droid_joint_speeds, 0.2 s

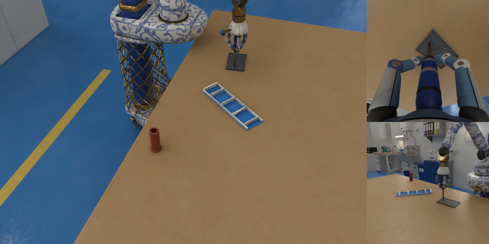R joints 40 27 23 121 -15 32 -116, 437 -129 119, 6 2 -100, -33 94 0, 20, tips 0 -18 145, 20 12 146, -12 7 146. Torso joints 530. Base. Camera 670 -1578 1056, -24 67 -71, 95 33 -1

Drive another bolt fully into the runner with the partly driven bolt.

[0.15, -0.09, 0.04, 0.16, -0.02, -0.05, -0.21, 0.88, 0.000, 0.000, 0.000, 0.000, 0.000, 0.000, 0.000, 0.000, 0.000, 0.000, 0.000, 0.000, 0.00]
